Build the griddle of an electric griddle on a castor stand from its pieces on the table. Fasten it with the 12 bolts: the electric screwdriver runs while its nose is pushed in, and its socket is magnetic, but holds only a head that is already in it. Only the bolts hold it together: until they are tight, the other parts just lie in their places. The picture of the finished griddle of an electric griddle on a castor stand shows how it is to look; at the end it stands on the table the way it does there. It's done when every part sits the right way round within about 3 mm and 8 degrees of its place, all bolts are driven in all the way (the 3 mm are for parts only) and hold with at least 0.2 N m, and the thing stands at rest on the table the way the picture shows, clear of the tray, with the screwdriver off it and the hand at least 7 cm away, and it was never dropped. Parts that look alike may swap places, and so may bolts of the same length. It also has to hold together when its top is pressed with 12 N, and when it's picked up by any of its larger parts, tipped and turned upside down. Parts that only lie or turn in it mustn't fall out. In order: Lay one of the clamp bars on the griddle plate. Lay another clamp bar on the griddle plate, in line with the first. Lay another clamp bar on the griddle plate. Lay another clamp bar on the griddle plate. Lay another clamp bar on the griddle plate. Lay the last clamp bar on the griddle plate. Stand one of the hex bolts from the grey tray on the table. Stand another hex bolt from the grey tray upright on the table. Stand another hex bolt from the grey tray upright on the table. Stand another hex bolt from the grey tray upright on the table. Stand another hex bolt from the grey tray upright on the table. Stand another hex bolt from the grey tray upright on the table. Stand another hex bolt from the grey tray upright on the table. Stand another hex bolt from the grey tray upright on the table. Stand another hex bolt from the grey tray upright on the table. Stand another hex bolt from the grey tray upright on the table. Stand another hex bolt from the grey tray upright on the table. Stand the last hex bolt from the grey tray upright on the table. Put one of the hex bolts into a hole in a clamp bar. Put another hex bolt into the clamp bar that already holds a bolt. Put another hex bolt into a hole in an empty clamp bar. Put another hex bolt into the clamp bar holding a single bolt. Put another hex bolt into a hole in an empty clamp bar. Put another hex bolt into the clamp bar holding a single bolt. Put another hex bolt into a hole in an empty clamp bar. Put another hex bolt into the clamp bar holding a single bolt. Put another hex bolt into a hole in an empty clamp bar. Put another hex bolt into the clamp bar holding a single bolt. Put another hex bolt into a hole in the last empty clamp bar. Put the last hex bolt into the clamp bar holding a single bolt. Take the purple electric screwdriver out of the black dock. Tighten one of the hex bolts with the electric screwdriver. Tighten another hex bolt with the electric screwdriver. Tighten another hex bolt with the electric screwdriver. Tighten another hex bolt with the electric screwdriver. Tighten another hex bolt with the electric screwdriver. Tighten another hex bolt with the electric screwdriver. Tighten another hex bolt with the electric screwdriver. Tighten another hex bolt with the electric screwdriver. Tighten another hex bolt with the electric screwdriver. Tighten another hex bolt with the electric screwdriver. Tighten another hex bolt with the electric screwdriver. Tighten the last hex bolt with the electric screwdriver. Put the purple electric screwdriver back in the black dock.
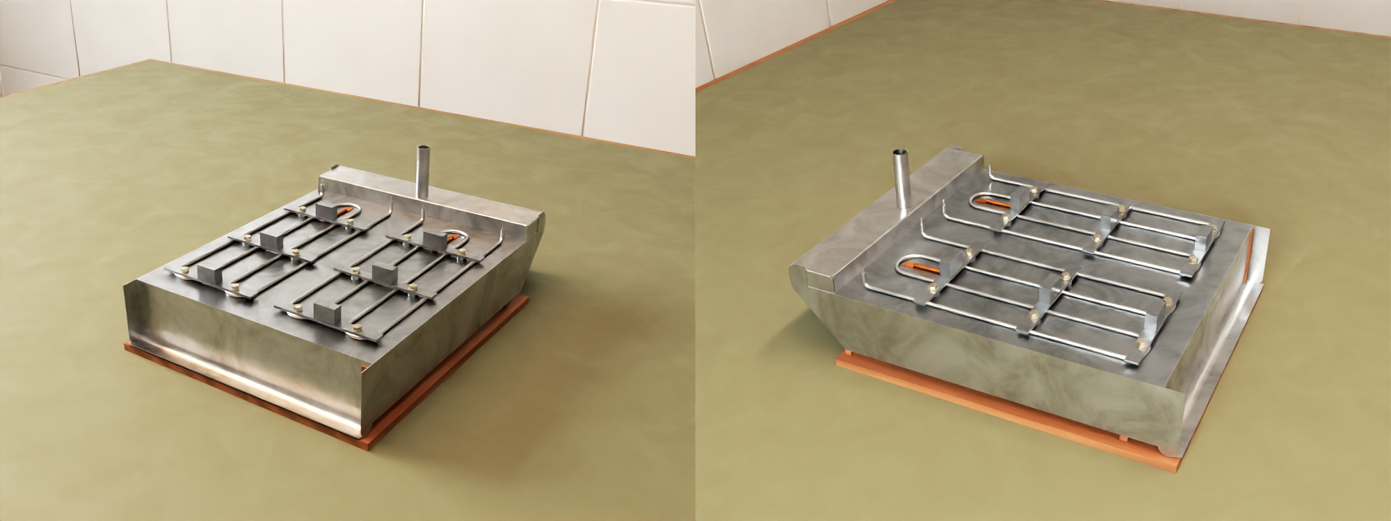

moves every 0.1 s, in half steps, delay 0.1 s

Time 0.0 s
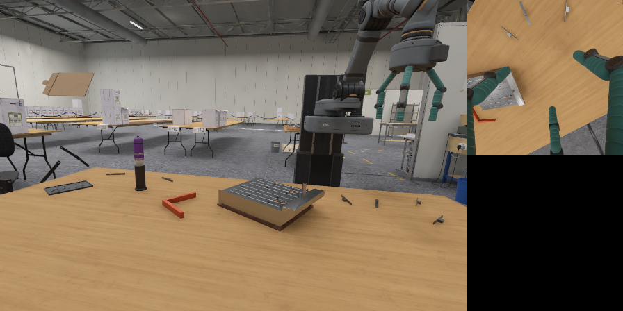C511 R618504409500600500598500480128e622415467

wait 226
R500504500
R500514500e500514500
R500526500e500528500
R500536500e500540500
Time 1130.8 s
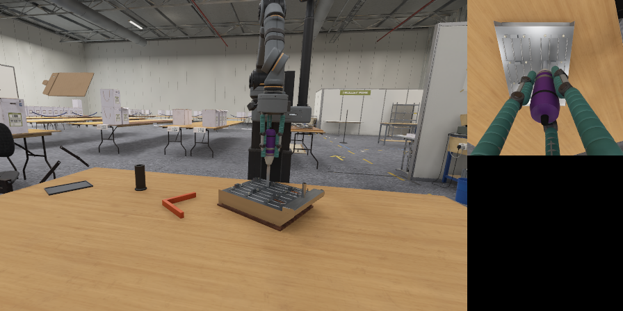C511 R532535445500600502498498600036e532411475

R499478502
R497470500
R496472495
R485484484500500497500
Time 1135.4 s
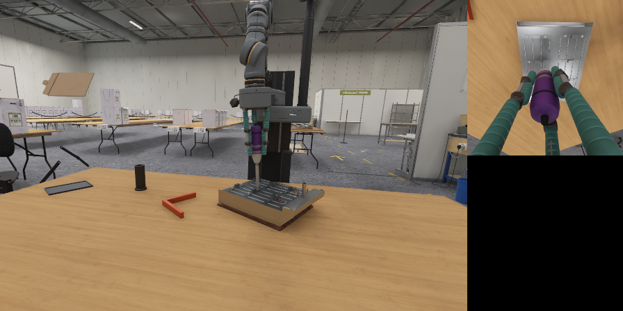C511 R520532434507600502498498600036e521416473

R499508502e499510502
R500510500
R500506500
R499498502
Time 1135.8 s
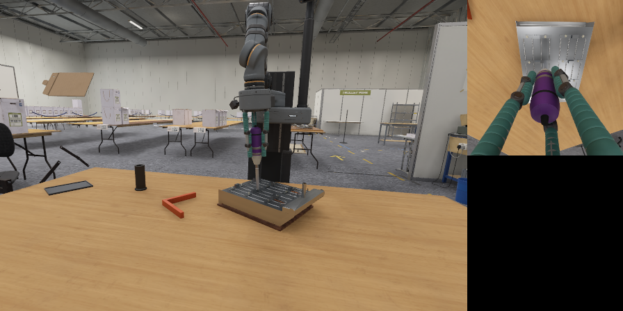C511 R520533434508600502498498600036e520417473

hold
hold
hold
hold
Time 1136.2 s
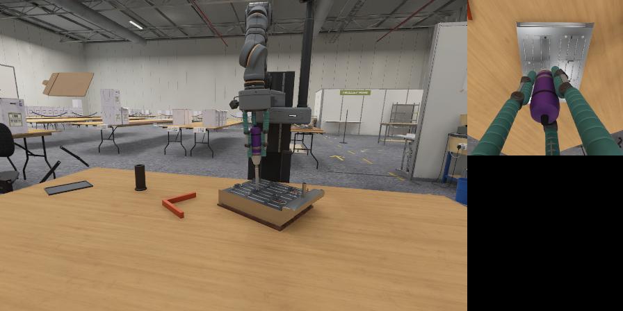C511 R520533434507600502498498600036e521417473

hold
hold
hold
hold
hold
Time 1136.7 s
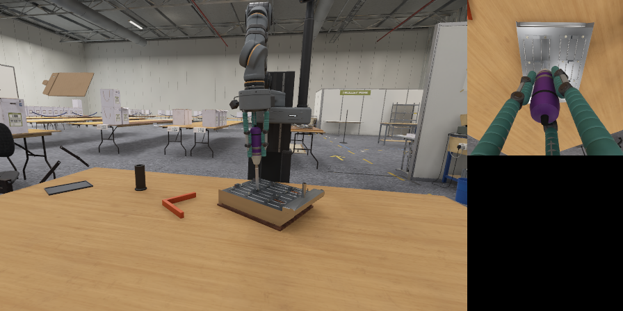C511 R520533434507600502498498600036e521417473

hold
R503500500499500502500
R506500502499500504500
R510500503498500506500
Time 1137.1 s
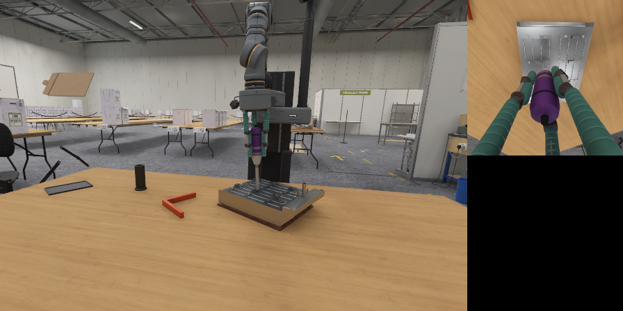C511 R520533434507600502498498600036e521417473

R512500501498500506500
R512500501500500507500
R509500502500500507500
R506500502
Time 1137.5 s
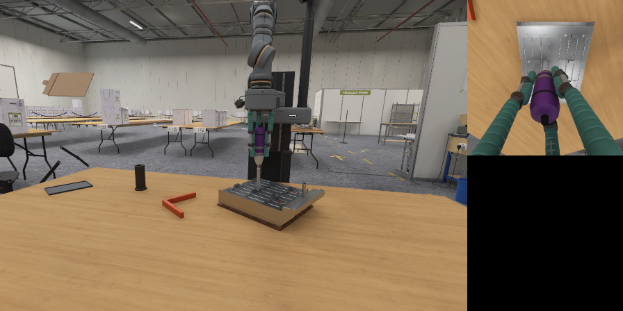C511 R523533435501600500498500600036e526415473

R503500502499500502500
hold
hold
hold
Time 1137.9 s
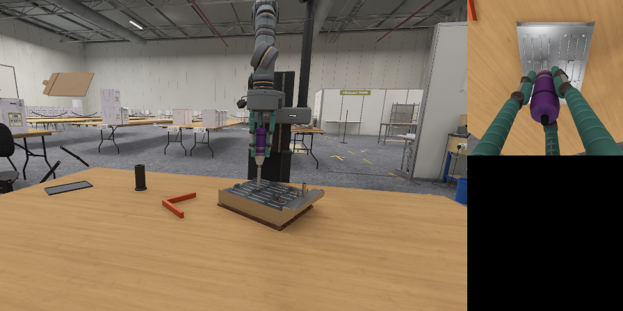C511 R523534435500600500498500600036e526415473

hold
hold
hold
hold
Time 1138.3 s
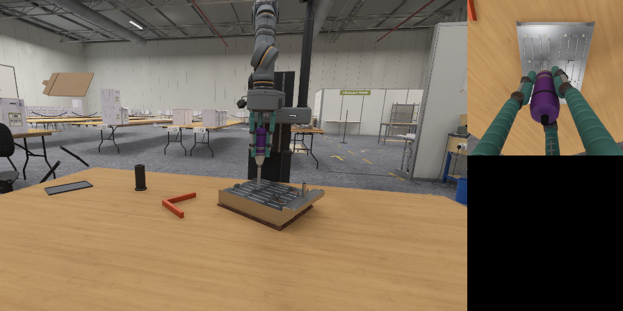C511 R523534435500600500498500600036e526415473

hold
hold
hold
hold
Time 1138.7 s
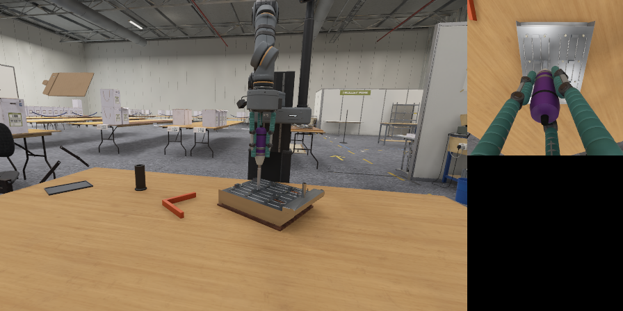C511 R523534435500600500498500600036e526415473

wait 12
R500498500
R498500499
hold
R497502498
R497502498499500502500
R498500499
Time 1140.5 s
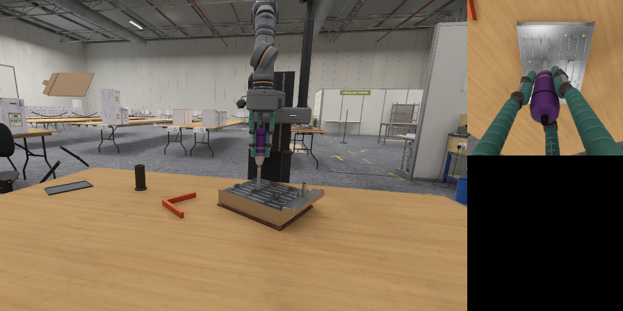C511 R523534435500600500498500600036e526415473

R500500500
R502500501
hold
hold
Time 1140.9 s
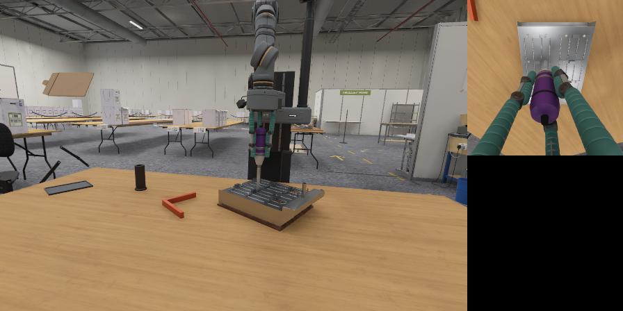C511 R523534435499600499498501600036e526415473

hold
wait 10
R499500502500500497500
R500500503
hold
